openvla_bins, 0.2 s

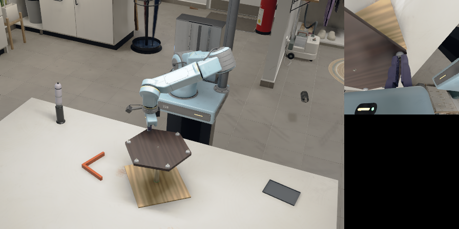R -102 51 1798, -6 80 59, -19 -59 78, 6. Base. Camera 1266, 6 -83 -56

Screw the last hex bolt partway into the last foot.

128 128 128 128 128 128 1 128 128 128
